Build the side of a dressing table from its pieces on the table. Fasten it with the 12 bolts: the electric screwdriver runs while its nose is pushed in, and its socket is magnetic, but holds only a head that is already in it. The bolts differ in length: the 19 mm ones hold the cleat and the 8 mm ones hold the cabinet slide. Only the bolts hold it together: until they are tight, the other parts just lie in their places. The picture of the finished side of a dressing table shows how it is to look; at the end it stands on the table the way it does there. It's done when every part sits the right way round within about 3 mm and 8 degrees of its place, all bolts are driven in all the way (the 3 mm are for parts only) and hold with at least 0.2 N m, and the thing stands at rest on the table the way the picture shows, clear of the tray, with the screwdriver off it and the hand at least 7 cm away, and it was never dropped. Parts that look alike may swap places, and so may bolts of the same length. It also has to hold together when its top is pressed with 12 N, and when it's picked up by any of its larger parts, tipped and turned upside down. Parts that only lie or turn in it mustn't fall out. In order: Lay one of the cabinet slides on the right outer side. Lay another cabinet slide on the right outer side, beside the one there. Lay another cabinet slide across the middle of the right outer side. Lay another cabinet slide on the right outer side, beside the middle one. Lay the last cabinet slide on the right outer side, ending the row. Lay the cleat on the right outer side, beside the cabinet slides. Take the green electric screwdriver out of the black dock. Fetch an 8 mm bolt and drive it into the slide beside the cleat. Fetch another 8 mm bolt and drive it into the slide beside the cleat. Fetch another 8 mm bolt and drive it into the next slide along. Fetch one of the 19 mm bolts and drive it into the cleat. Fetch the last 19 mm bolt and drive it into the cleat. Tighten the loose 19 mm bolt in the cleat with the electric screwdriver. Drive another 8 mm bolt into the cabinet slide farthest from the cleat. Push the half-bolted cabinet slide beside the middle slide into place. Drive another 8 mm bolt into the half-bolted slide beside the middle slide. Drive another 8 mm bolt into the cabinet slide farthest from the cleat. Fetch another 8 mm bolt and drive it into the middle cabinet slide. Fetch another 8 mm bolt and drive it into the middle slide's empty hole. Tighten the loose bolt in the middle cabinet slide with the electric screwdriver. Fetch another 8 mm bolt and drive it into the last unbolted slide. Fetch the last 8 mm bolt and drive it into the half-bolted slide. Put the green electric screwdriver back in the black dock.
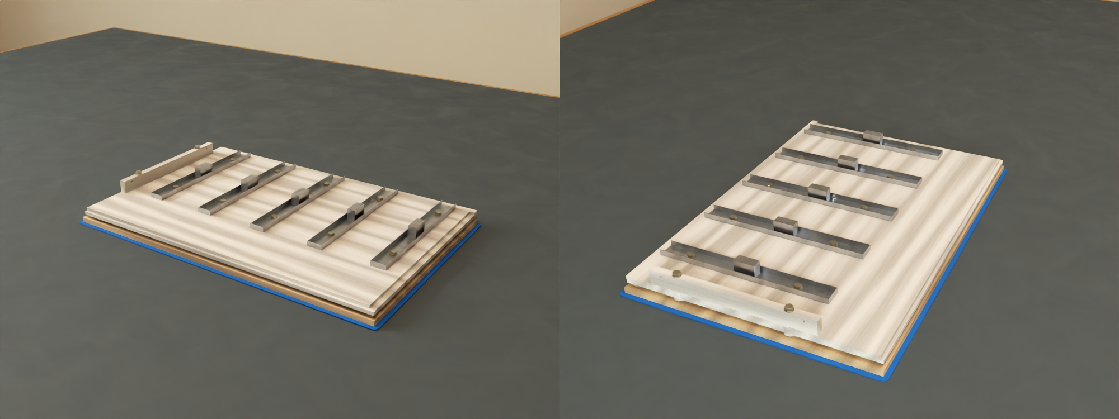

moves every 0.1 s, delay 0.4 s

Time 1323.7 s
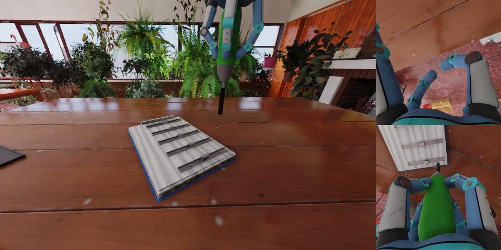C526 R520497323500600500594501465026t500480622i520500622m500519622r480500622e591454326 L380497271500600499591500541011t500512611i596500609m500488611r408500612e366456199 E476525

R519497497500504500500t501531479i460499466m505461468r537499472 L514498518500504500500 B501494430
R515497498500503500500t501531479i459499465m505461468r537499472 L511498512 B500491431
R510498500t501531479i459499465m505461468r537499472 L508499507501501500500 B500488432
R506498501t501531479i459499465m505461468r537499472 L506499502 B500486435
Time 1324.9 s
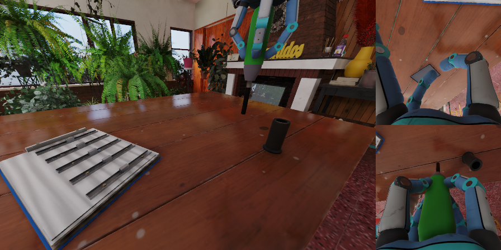C525 R532494318499600501589501455025t500480622i520500622m500519622r480500622e603452313 L387495284500600500595500530011t500512611i596500609m500488611r408500612e363455216 E476525

R494498501500498500500t501531479i459499465m505461468r537499472 L497498491
R497499501t501531479i459499465m505461468r537499472 L499499497
Rt501531479i459499465m505461468r537499472
R500497499500499500500t501531479i459499465m505461468r537499472 L500498497
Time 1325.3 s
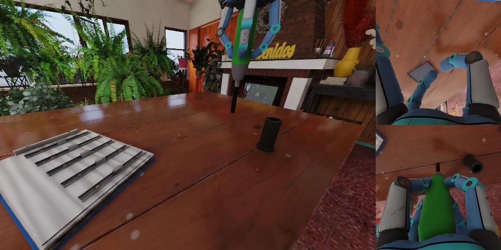C525 R525494320499600501592501462025t500480622i520500622m500519622r480500622e597453316 L383495274500600500593500538011t500512611i596500609m500488611r408500612e361454208 E476525

R500497499t501531479i459499465m505461468r537499472 L500498496500499500500
R499498500t501531479i459499465m505461468r537499472
Rt501531479i459499465m505461468r537499472 L499499499
R501497498t501531479i459499465m505461468r537499472 L500498499 B500500500
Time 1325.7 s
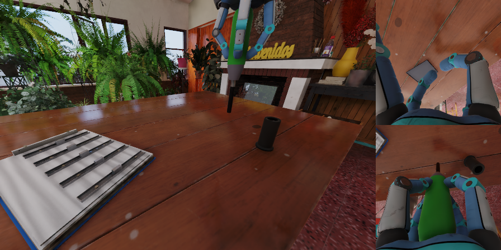C525 R524494320500600501593501463025t500480622i520500622m500519622r480500622e595453317 L383495273500600500592500538011t500512611i596500609m500488611r408500612e361454205 E476525

R501497498t501531479i459499465m505461468r537499472 L501498499
Rt501531479i459499465m505461468r537499472 L503498497
R496499501500499500500t501531479i459499465m505461468r537499472 L498499496500499500500
R495499502t501531479i459499465m505461468r537499472 L497500496
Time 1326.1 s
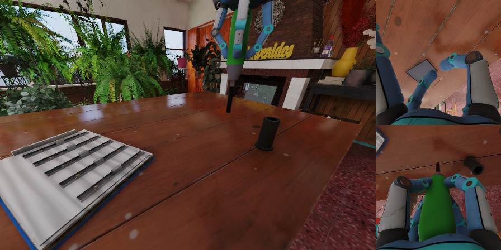C525 R523494321500600500593500464025t500480622i520500622m500519622r480500622e595453317 L382495272500600499592500539011t500512611i596500609m500488611r408500612e361454205 E476525

Rt501531479i459499465m505461468r537499472
R503497497t501531479i459499465m505461468r537499472 L502497500
R503498499t501531479i459499465m505461468r537499472 L502499503
R502498500t501531479i459499465m505461468r537499472 L501500503500501500500
